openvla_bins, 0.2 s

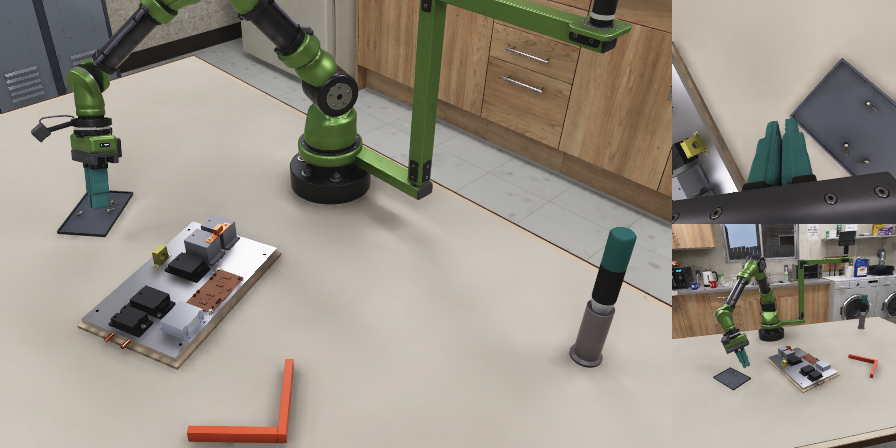R -439 -43 1221, 0 97 23, -68 -17 72, 6. Camera 757, 0 -81 -59

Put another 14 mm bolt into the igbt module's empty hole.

135 131 118 108 108 115 0
